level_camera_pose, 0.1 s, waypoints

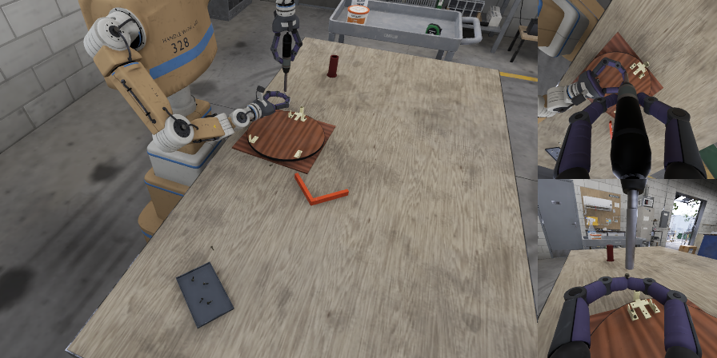R 68 706 1138, 72 0 69, 69 0 -72, 0, tips 0 -6 130, 0 6 130. L 65 557 1135, 6 100 -4, 92 -4 40, 24, tips 0 21 146, 0 -20 146. Base. Camera 824, 1 71 70, 100 -1 0
R517677535572500569569500428000t500500500i500500500 L516639534506600496592496540024t500500500i500500500 B500500500

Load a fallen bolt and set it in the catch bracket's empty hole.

R517679535578500562562501422000t500507495i500488492 L516639534506600498581496558009t500476490i500536480 B500499500
